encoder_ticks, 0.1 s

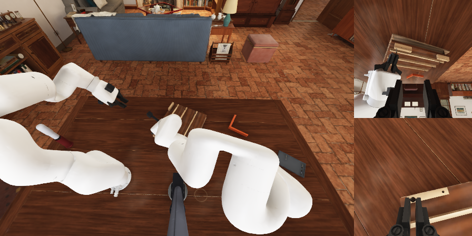R joints 132 41 -67 128 97 19 119, 336 145 102, 36 46 -81, 79 -61 1, 7. L joints 24 -20 -42 134 26 74 65, 414 328 250, 0 -64 -77, 100 0 0, 30. Camera -87 2 799, 59 2 -81, 3 -100 0
3555,2519,1285,3506,3152,2269,3402,7,2319,1822,1570,3573,2345,2895,2784,30

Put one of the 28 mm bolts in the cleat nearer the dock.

3553,2520,1287,3505,3157,2270,3398,7,2319,1822,1570,3573,2345,2895,2784,30
